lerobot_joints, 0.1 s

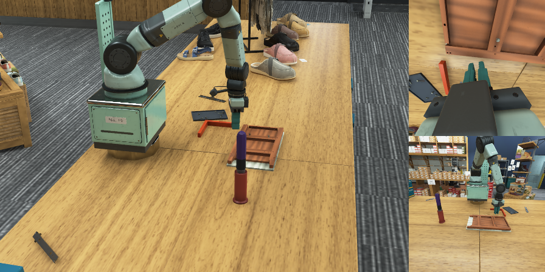R joints -11 54 24 116 -57 24 63, 358 180 52, -1 -1 -100, 29 -96 1, 11. Camera 688 -1697 901, -21 88 -43, 97 23 -1
{"j1.pos": -10.6, "j2.pos": 54.3, "j3.pos": 24.3, "j4.pos": 115.6, "j5.pos": -56.6, "j6.pos": 24.0, "j7.pos": 63.2, "grip.pos": 12}

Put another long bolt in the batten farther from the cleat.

{"j1.pos": -26.6, "j2.pos": 50.9, "j3.pos": 10.7, "j4.pos": 118.5, "j5.pos": -58.3, "j6.pos": 13.3, "j7.pos": 87.1, "grip.pos": 12}
